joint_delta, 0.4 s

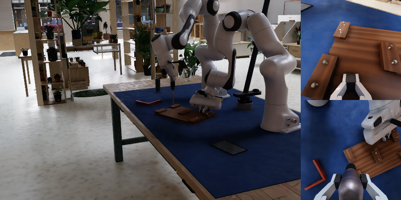R joints 19 -2 5 137 10 66 -162, 428 -171 215, -38 0 -93, 0 100 0, 34. L joints 66 31 5 132 -65 62 -17, 314 14 30, 65 49 -58, 60 -80 0, 0. Camera 1181 1678 610, -30 -92 -26, -95 32 -3

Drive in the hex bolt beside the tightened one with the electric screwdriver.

R500509501505500485499466 L499505499500498496503501
